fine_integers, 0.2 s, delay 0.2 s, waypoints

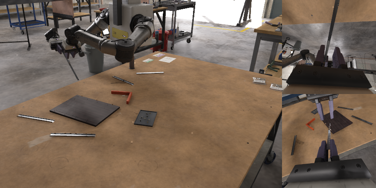R 499 -52 233, 0 92 -40, 100 1 2, 10. L 500 80 238, 0 -49 -87, 100 0 0, 26. Base. Camera 1074 1548 705, -55 -72 -43, -80 60 2
49851,-5157,23274,-14893,-15247,-10055,978,49982,7995,23832,19334,19276,-5084,2584,0,0,0

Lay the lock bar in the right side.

49965,-5108,23278,-14924,-14910,-10070,0,50087,7664,23290,19334,19263,-5052,3584,3,-17,-5
